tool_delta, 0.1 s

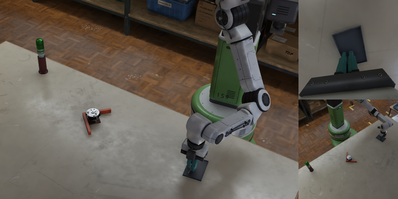R 236 1327 1224, 0 100 0, 89 0 -46, 8. Base. Camera 1349, 3 63 78, 100 -5 0

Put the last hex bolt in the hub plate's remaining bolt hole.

R502491484500500511492
